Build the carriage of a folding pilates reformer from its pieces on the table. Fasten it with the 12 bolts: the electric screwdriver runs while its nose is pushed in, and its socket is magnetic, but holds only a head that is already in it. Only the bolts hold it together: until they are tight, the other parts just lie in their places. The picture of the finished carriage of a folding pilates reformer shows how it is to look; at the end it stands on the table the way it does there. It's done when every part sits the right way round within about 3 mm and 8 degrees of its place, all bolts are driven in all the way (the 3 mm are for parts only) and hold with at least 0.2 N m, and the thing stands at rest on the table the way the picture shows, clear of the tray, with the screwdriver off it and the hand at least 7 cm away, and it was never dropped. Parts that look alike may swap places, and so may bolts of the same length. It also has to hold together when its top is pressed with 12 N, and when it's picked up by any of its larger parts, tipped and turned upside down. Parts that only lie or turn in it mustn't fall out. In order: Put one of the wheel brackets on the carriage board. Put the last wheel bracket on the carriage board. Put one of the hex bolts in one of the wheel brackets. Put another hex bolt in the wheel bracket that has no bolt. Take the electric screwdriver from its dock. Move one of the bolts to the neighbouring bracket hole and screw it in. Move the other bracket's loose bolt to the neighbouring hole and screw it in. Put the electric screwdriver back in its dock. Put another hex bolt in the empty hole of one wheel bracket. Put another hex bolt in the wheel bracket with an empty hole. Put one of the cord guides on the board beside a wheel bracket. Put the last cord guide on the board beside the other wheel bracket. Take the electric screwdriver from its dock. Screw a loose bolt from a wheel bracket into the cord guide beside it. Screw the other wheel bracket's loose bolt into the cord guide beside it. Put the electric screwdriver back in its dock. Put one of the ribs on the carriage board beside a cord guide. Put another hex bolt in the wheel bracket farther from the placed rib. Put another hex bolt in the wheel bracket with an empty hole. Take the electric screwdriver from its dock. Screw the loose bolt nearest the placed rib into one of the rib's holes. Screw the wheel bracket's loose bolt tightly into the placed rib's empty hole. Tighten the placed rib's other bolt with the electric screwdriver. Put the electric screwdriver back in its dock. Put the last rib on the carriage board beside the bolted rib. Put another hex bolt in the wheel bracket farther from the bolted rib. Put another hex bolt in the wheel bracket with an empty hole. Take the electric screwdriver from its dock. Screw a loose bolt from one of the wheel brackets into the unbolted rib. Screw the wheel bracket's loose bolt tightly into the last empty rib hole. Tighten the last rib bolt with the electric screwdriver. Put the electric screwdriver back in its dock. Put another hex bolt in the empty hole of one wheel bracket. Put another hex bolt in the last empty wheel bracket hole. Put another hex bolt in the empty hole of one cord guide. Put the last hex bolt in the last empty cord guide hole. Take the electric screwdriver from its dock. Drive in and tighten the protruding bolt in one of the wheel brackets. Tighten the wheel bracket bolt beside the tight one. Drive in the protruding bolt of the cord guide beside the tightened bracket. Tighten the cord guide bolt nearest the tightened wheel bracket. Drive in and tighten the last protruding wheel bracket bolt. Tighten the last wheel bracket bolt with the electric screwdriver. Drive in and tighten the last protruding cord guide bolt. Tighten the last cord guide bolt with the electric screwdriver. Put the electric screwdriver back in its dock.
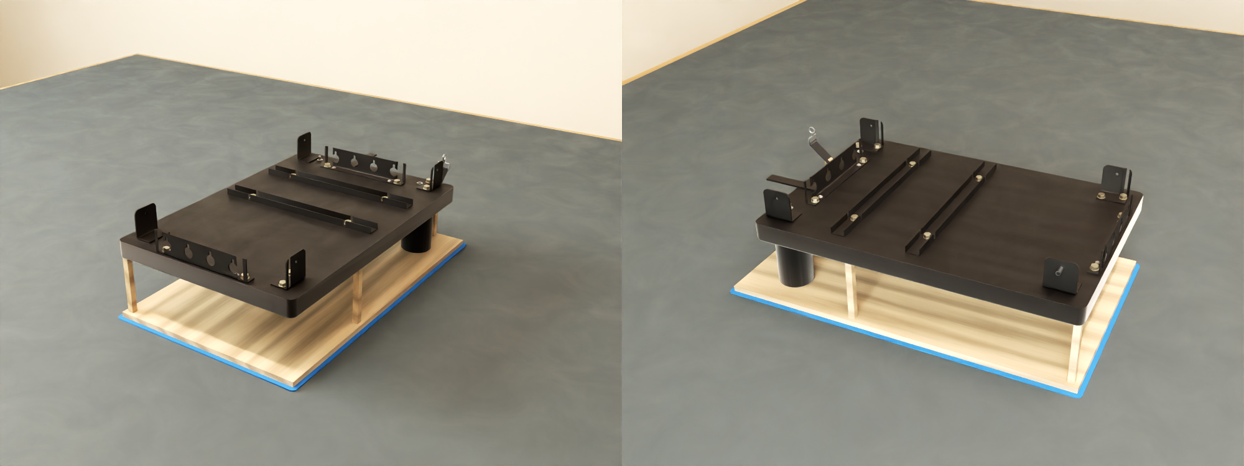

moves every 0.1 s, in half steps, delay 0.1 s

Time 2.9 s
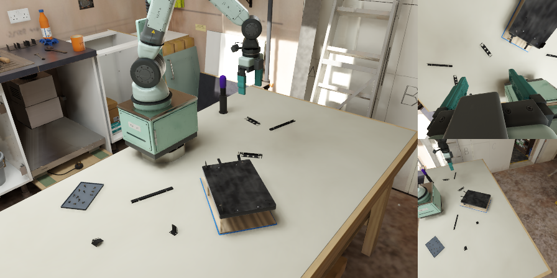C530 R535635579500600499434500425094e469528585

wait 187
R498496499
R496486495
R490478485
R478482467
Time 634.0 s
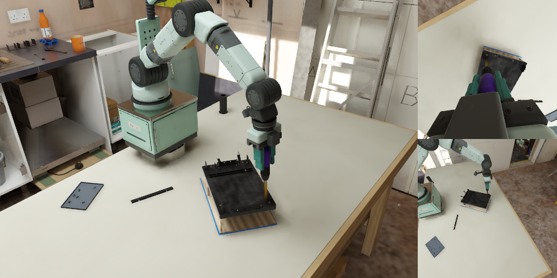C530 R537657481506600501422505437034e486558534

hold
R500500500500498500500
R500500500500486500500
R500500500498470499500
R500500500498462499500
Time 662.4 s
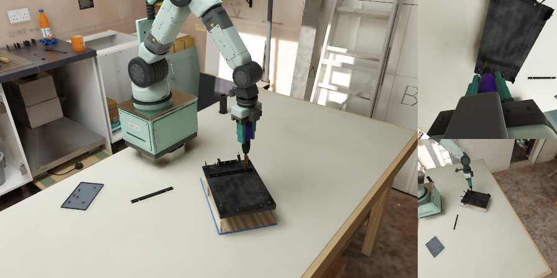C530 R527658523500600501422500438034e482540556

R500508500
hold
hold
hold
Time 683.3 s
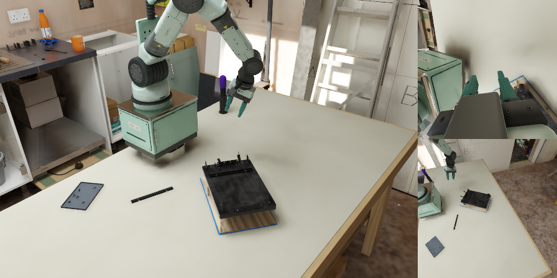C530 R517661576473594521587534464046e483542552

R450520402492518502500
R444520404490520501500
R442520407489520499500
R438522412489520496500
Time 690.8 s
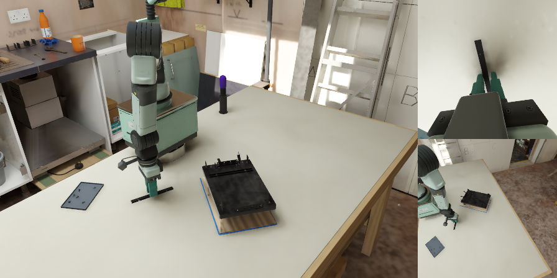C530 R442708515500600500547500412018e453569510

R500506500
hold
hold
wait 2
Re522510498
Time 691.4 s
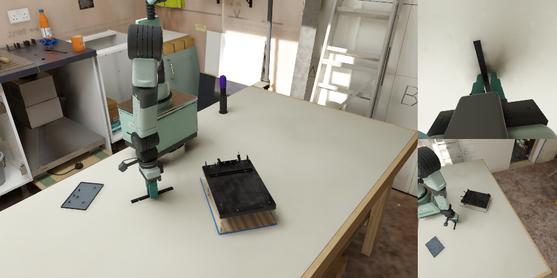C530 R442708515500600500547500412018e453569510

hold
R501506503
R498506503
R499506506
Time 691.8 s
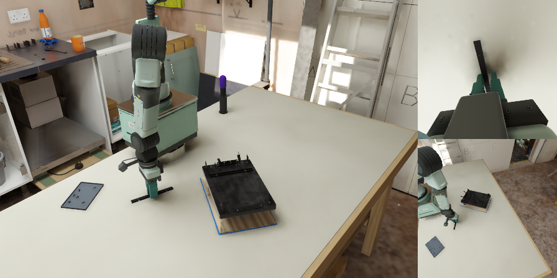C530 R442708515500600500547500412018e456569510

R498506508
R498506508
R498508503
R498504503
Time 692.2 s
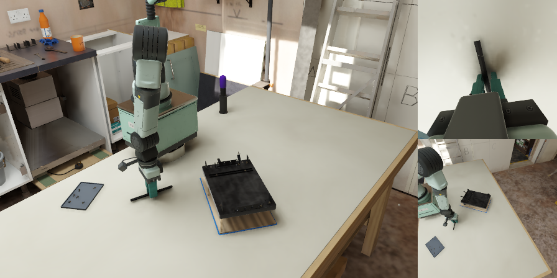C530 R442709516500600500547500412018e457570509

R497498505
R498492508
R495490509
R493492512
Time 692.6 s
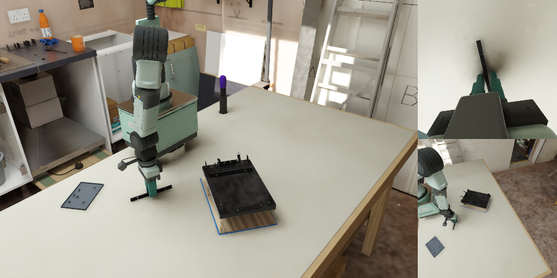C530 R441708518500600500547500412018e457570510

R492496514
R493498512
R495500509
R499500506
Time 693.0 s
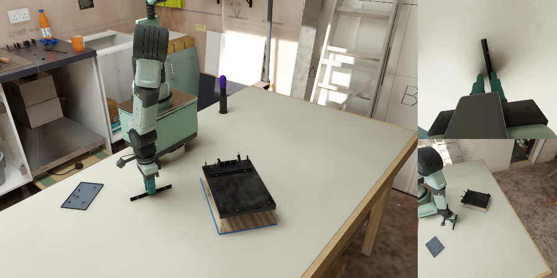C530 R440708520500600500547500412018e457570510

hold
R499500502
hold
hold
Re513504501
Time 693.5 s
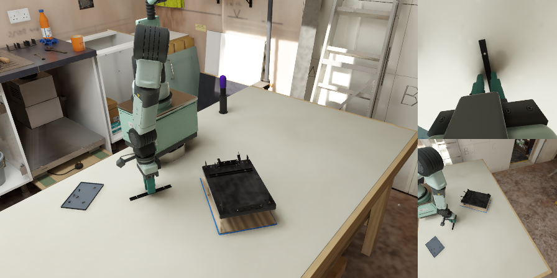C530 R440708521500600500547500412018e457570510

hold
hold
hold
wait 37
R498502496500500500504
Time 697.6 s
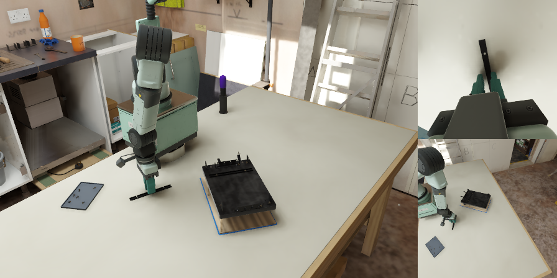C530 R440708521500600500547500412018e459570510

R493504492
R492508491
R493510492
R495508493
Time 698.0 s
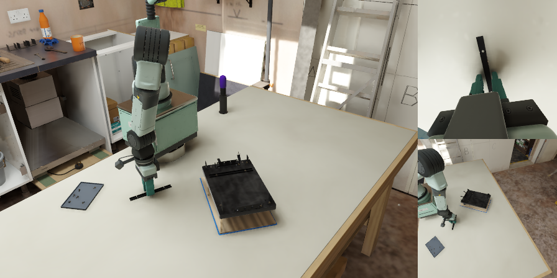C530 R438709519500600500547500412022e457571509

hold
R500500500500500500485
hold
hold
hold
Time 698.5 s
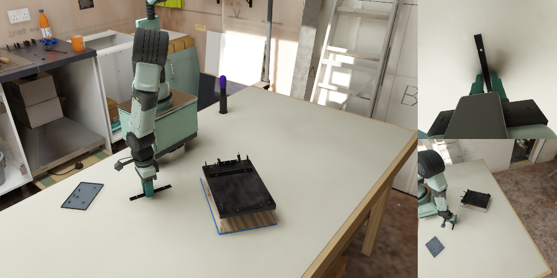C530 R438710518500600500547500412014e457572509

hold
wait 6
Re513504501
hold
hold
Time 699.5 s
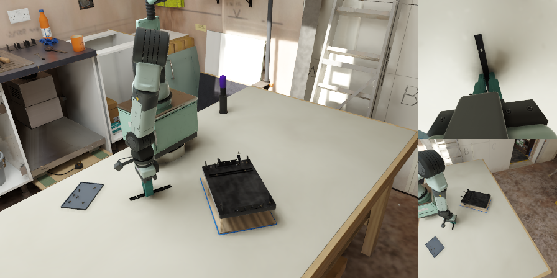C530 R438710518500600500547500412011e458572509

hold
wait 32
R500492500
R500474500
R505450499500502500500
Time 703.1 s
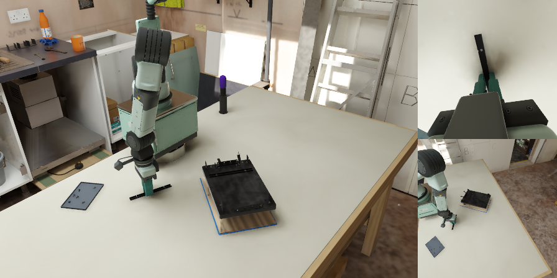C530 R438706518500600500547500412011e458570510

R518426497500506500500
R534416492501508498500
R556416483500512500500
R572424474500514500500
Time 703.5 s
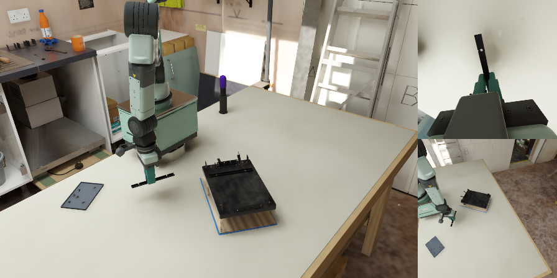C530 R447689516500600500541500409011e448551522

R586434471500514500500
R591448469501514498500
R598456469501514498500
R603462469501514498500
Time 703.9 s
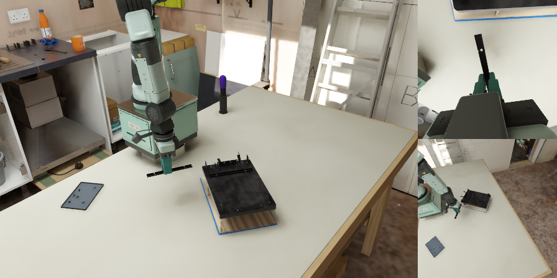C530 R464679510500600500532500405011e445543530

R603468476500514500500
R607474478500512500500
R610482480500510500500
R610492484501508498500
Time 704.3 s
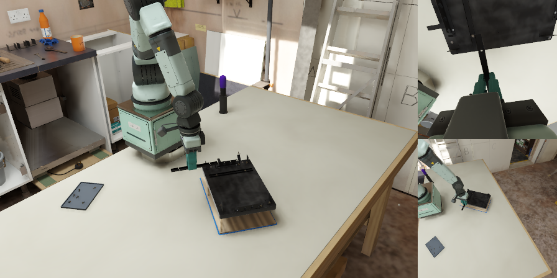C530 R486673506499600500524500403011e454544531

R611500487
R604512490
R595526494
R578542496
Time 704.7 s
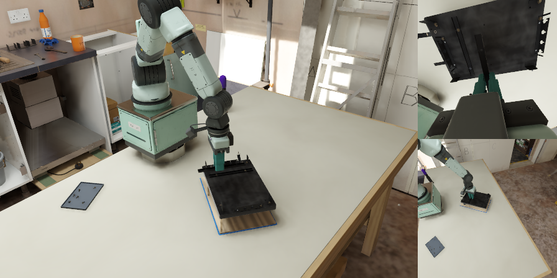C530 R508675504500600501522501402011e467551528

R548552497
R524550498498500499500
R510542499
R503526499
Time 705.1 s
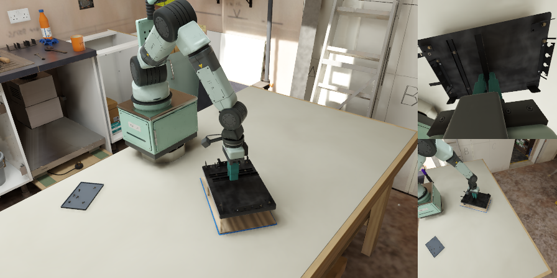C530 R515685504500600500522500402011e475559525

hold
R500502500
hold
hold
Re511498509
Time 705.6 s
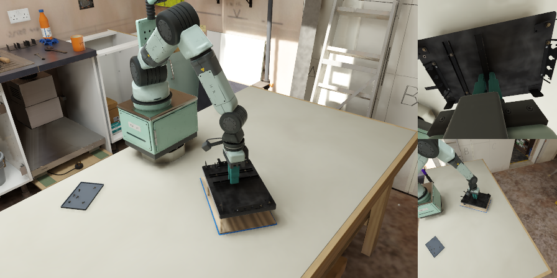C530 R515687504500600500522500402011e476559524

hold
hold
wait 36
R500502500
R500510500
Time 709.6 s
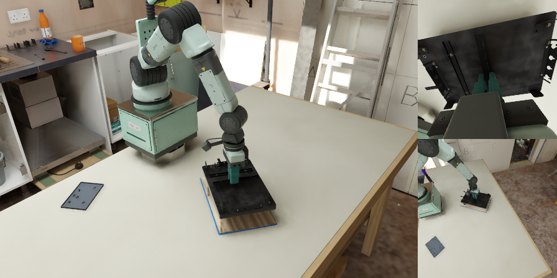C530 R515687504500600500522500402011e477559525

R500514500
R500516500
R500512500
R500508500
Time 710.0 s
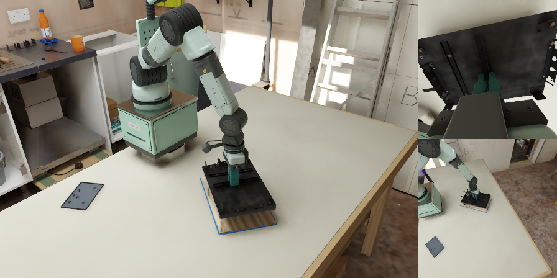C530 R515690504500600500522500402011e478561524

R500506500
hold
hold
hold
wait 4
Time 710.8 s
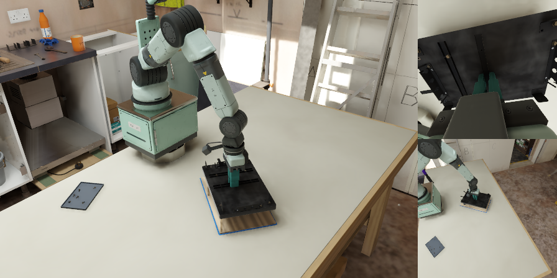C530 R515690504500600500522500402011e478561524

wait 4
R500502500500500500514
hold
R500502500500500500509
hold
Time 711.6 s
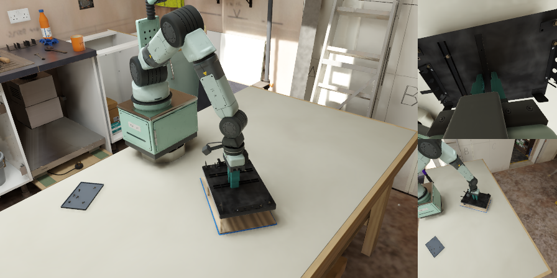C530 R515691504500600500522500402025e479562524

hold
hold
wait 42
R500488500500502500500
R497470501500506500500
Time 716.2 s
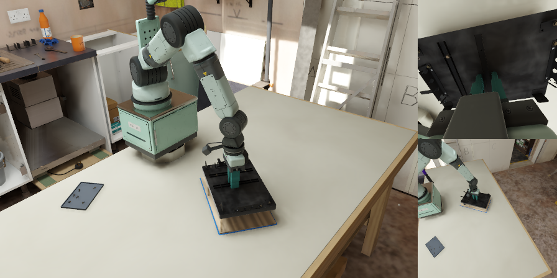C530 R515690504500600500521500402021e478561525

R486450497501518498500
R467432493503532495500
R445426487506546490500
R428428484509558484500
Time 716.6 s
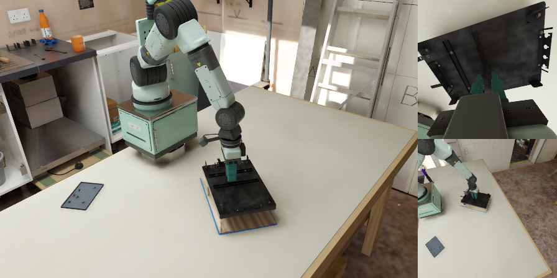C530 R509677502504600501500501400021e468551528

R418436483515566481500
R411446486520572477500
R408454487526576475507
R407456489531578474500
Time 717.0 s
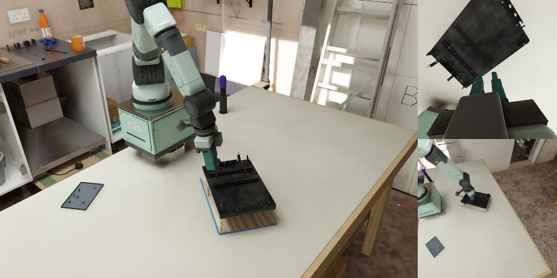C530 R490665499522597508452518414021e443543530

R411462491531578474500
R409466490531580474500
R407472493532582477500
R406476495533582478500
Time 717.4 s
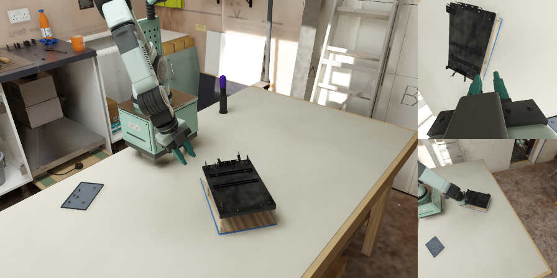C530 R474658497542590510423542452028e421541536

R408480500534582480500
R407484502535580483500
R407488505535578483500
R405492508534580485500
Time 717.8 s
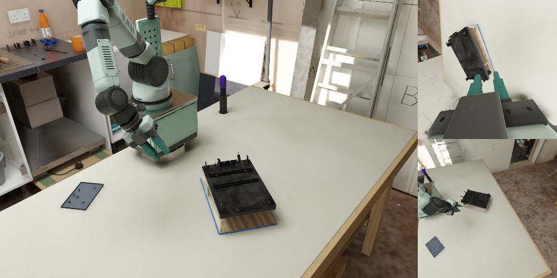C530 R454654497558582501419557514028e409540544

R406496511533580487500
R402500515533582487500
R398506518530584487500
R400512521528584488500
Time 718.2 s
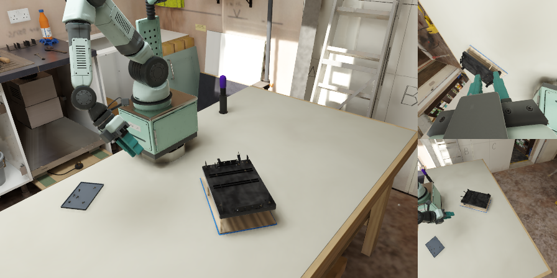C530 R434654500562577484451554568028e402539552

R401518524521584487500
R401522529517586487500e460502546
R401528533512588484500
R402534534505588482500
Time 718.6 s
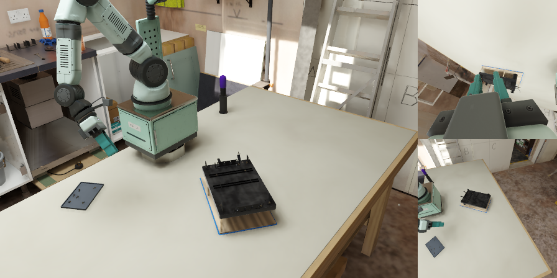C530 R413658505552575459507544590028e394539561

R406542536497584480500
R408552540492584474500
R414558541486578471500
R416566542481574469500e387604560
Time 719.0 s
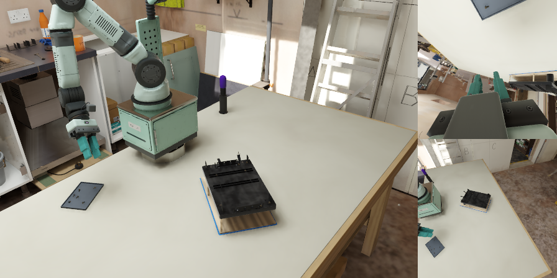C530 R393667512531566432564539566028e375550571

R424572540477566464500
R435578537475558463500
R449584533475548463500e418650575
R462584527477538464500
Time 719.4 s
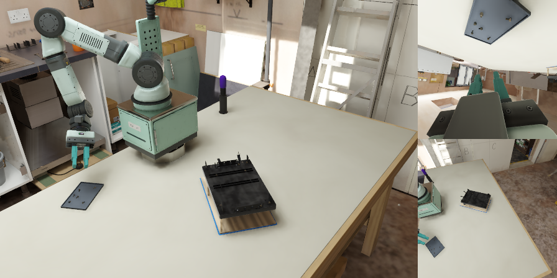C530 R378685521508546412596521520028e354579585

R473578519482528467500
R482568511486518471500
R490556506490512481500
R496542502494506490500
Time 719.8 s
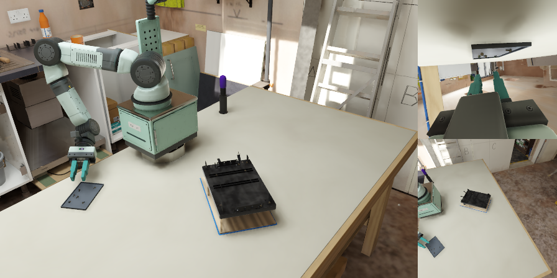C530 R373699524503535406600502504028e348602593

R499528502499502495500e497532510
hold
hold
hold
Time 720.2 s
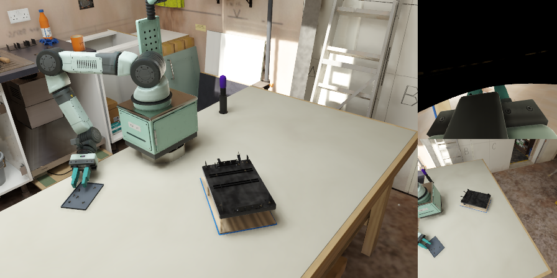C530 R373703524503534406600500503028e348606595

hold
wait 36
R500502500502500501484
R498504499509500500500
R498506499514500499500
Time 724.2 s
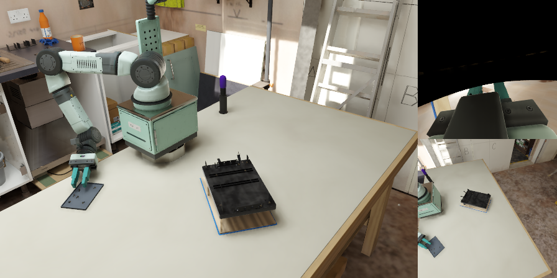C530 R373703524503537407600500503020e348605593

R498506499
R500508500
R500508500
R500508500
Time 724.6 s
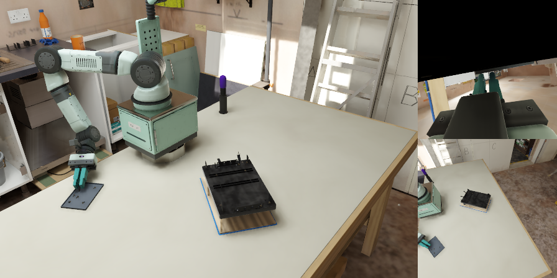C530 R373704524503540409600500503012e348604592

R500506500
R500504500
R500502500
R500502500
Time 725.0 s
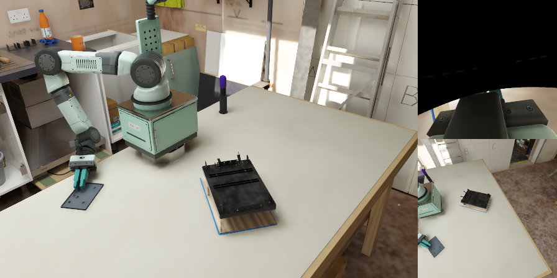C530 R373705524503540409600500503012e348605592

R500502500
hold
hold
hold
Re502490423
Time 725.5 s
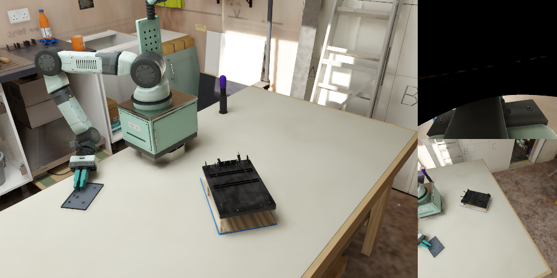C530 R373706524503540409600500503012e348605591

hold
hold
hold
hold
